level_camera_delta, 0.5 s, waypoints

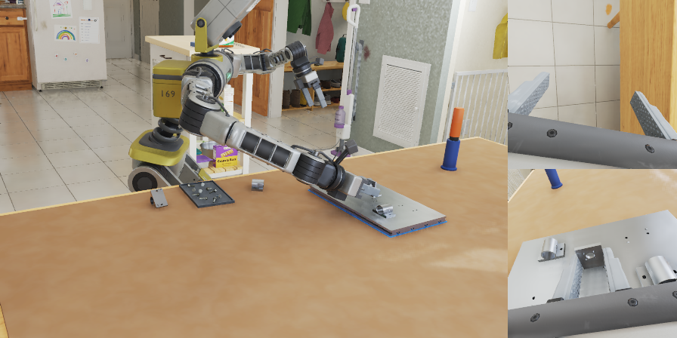R 306 479 1225, 79 39 47, 51 -1 -86, 29. L 252 428 1948, 45 89 -4, 28 -19 -94, 110. Base. Camera 1285, 2 34 94, 100 -4 0

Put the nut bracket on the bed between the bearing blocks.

R501508500500500500471 B500500500
